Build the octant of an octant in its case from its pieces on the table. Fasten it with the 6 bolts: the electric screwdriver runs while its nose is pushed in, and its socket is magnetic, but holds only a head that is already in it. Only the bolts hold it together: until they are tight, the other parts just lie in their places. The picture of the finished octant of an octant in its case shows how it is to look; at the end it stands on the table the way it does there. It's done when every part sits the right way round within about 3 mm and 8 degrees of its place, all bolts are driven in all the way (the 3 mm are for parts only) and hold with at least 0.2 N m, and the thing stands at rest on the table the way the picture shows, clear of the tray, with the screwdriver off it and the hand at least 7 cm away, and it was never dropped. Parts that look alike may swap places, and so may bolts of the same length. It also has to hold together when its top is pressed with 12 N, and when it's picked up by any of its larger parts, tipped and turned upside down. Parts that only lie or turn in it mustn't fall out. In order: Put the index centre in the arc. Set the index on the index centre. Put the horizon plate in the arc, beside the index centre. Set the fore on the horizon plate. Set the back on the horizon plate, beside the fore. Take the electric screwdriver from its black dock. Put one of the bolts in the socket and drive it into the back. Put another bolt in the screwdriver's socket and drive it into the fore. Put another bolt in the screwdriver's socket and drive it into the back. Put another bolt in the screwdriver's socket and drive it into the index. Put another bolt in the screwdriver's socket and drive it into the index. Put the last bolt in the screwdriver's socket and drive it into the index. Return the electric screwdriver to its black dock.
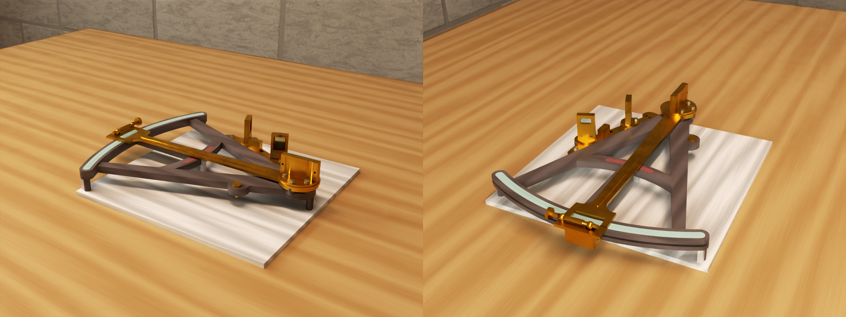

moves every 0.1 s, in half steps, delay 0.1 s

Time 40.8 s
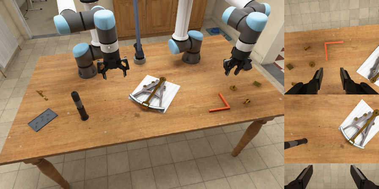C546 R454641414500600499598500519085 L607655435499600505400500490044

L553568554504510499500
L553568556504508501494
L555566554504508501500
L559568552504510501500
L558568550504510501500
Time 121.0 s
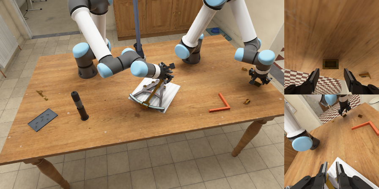C546 R529670454564556553525550417021 L681706475536588531438498578058

L502510500
hold
hold
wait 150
L500502500
L504506503500500498500
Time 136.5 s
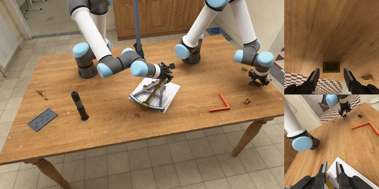C546 R529670454564556553525550417021 L681708475537588531438498579059

L505512505
L505514505
L505512505
L503508505
L502506502500500500460
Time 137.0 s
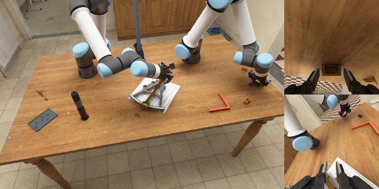C546 R529670454564556553525550417021 L682711476537587531438498579059

L502502500500500500460
L500500500500500500460
L500500500500500498490
L500500500500500500490
L500500500500500500490
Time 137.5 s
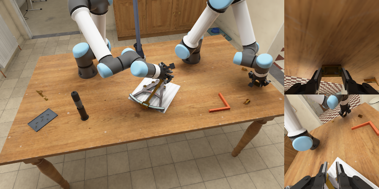C546 R529670454564556553525550417021 L682711476538587531438498579047

hold
hold
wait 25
L500494500
L498486500
L490478499
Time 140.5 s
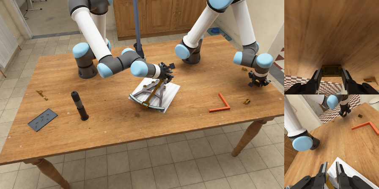C546 R529670454564556553525550417021 L682710477538587531438498579047

L478472497
L462468497
L446468495
L426472494
L412476494
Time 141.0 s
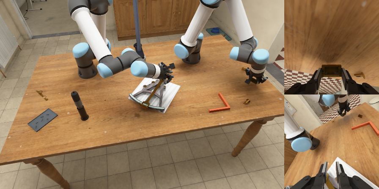C546 R529670454564556553525550417021 L672703476538587531438499579047

L408480494
L406484491500500500500
L404486491498500500500
L401482489495502495500
L400480490487502490500
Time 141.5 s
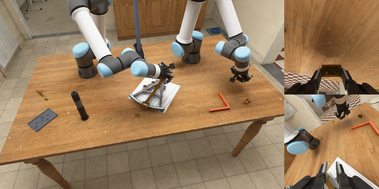C546 R529670454564556553525550417021 L646698473540587530439501579047

L402480493482502487500
L404482491474504484500
L405482489466506481500
L407482489462506483500
L407482487459506486500
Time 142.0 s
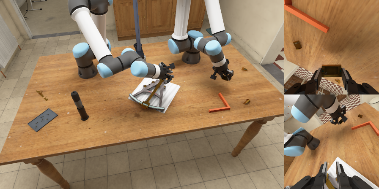C546 R529670454564556553525550417021 L619692471554584507444529578047

L407482487457508488500
L405482489455508492500
L401480489454508498500
L399478486453510502500
L401482487455510508500
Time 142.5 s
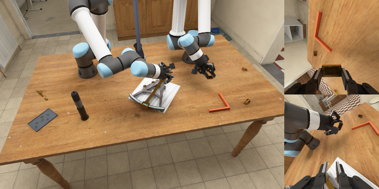C546 R529670454564556553525550417021 L592687468560574470453563561047

L401482487452512512500
L401480485453514516500
L401478485455514520500
L401478483456514524500
L399478482458516529500
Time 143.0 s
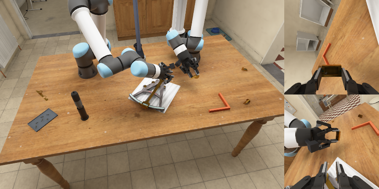C546 R529670454564556553525550417021 L565681464546560435448578535047

L401480485459518531500
L407482487463518531500
L421486487470516528500
L437490489478514525500
L458494494485510518500
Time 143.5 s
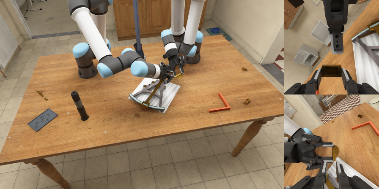C546 R529670454564556553525550417021 L540676461521545413431570520047

L474496496490506511500
hold
L496500499
hold
L500500500
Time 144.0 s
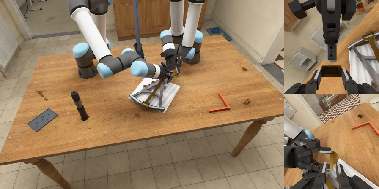C546 R529670454564556553525550417021 L535675461514541410427566519047

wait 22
R504502501
R509506505502498500500
R511510508504498501500
R511510508
R509508505
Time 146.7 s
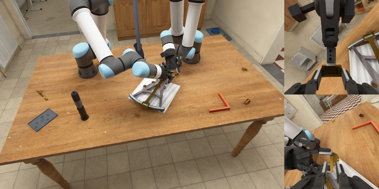C546 R531672455563556554526551418021 L535675461514541410427566519047

R507506507
R505504505
R505504505500500500479
hold
hold
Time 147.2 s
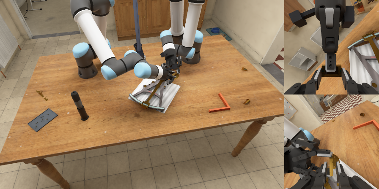C546 R533673456563555554526551418018 L535675461514541410427566519047

hold
hold
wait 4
L500500500498500500500
hold
hold
